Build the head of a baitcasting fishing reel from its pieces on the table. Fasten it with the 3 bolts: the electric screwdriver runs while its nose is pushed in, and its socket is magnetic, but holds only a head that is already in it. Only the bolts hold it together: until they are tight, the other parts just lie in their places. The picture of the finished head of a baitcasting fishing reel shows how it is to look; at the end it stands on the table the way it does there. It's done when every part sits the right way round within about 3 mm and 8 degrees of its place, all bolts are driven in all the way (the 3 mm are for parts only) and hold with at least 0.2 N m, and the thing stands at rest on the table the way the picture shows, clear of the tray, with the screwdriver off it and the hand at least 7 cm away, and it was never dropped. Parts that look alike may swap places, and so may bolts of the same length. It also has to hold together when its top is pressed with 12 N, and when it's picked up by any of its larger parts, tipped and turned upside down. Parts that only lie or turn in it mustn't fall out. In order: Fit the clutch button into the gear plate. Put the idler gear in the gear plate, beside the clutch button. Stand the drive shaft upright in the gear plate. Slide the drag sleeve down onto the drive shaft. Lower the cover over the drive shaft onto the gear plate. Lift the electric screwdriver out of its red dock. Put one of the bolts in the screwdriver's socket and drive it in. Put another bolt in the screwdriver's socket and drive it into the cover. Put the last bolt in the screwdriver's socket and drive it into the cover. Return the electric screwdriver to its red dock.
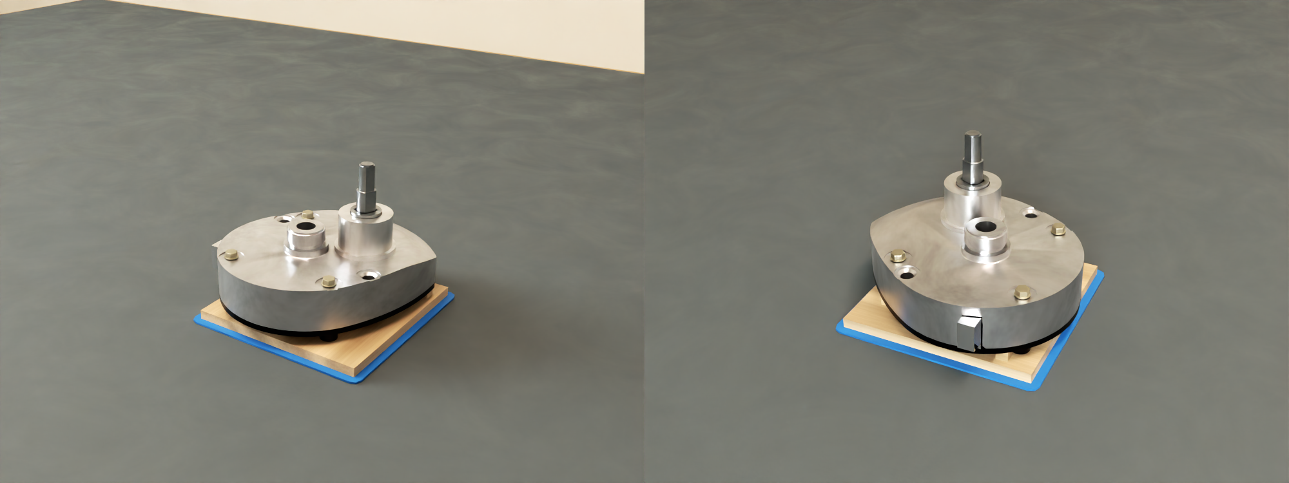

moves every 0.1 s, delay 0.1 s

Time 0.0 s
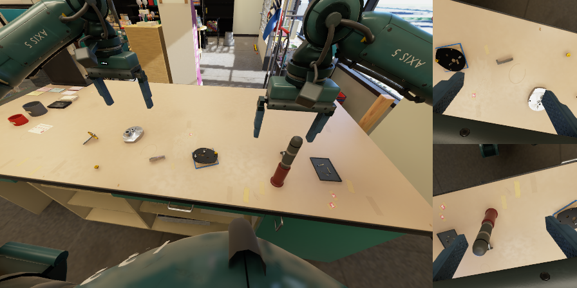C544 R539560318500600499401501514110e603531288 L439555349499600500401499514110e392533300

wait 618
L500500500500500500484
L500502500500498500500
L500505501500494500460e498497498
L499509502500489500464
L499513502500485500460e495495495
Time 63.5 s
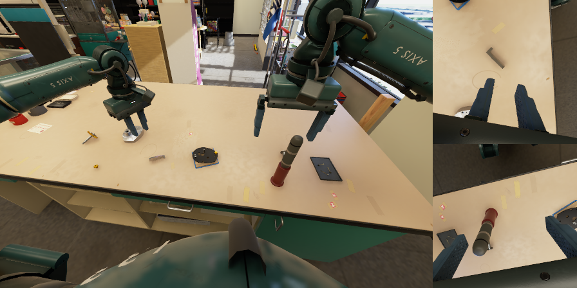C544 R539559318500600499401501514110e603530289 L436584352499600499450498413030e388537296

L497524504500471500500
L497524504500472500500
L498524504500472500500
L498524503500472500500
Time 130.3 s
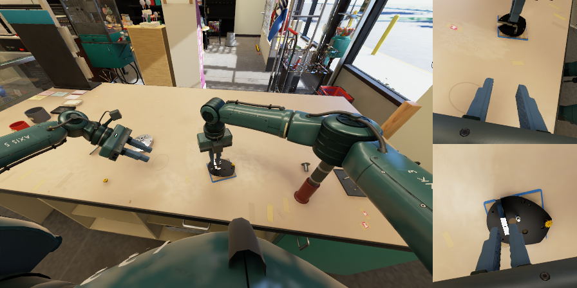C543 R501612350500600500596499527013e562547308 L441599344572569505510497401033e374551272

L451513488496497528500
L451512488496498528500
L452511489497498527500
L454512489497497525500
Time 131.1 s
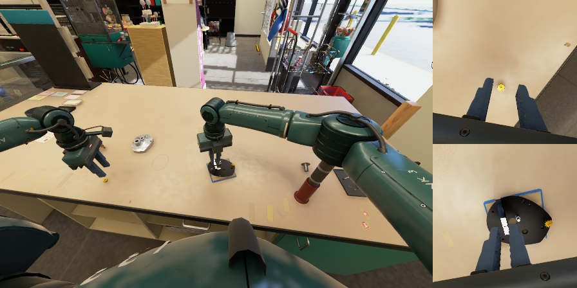C543 R501612350500600500596499527013e562547308 L403609335506600500520499402033e371543266

L495511499499500504500
L499508500
L500504500
hold
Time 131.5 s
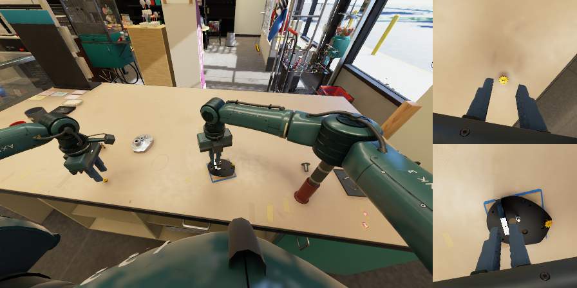C543 R501612350501600500596499527013e562547308 L399614334498600499520499402033e371544267

hold
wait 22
L500501500500502500496
L500501500500506500500
L500501500500512500495
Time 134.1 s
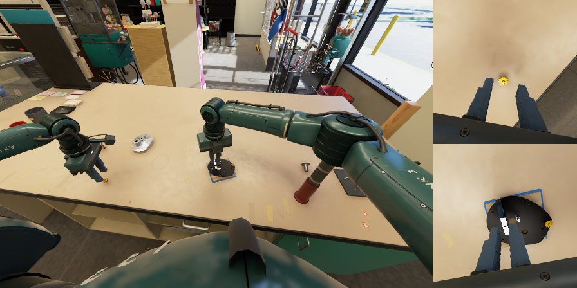C543 R501612350501600500596499527013e562547308 L399614334498600499519499402030e371544267

L500501500500519500500
L500502499500523500500
L500503499500526500500
L499503499500527500500
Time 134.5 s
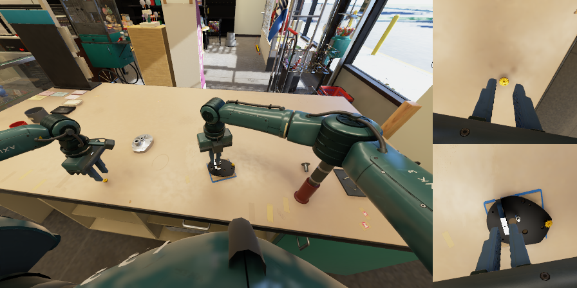C543 R501612350501600500596499527013e562547308 L399615334498600499494499400025e371544267

L499503499500527500500
L500503499500527500500
L500503500500528500500
L500503500500528500500
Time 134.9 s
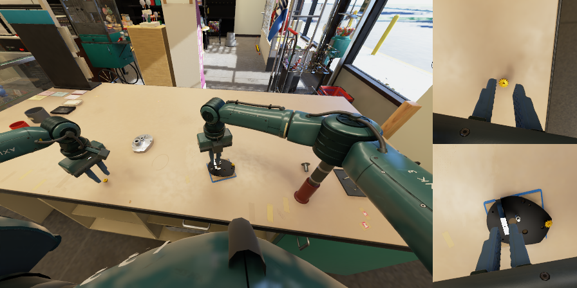C543 R501612350501600500596499527013e562547308 L399616334498600500454499411025e371544267

L499503499500527500500
L499503499500527500500
L499503500500526500500
L499505500500522500500
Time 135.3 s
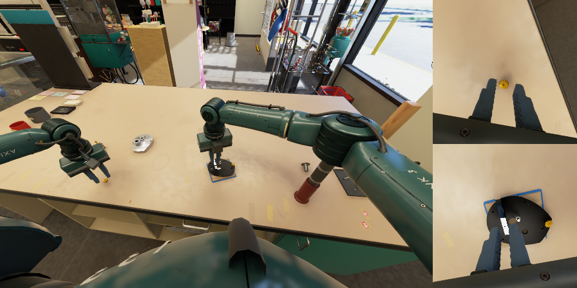C543 R501612350501600500596499527013e562547308 L399617334498600500422499437025e371544266

L500507499500515500500
L500508499500509500500
L500509500
L500508501
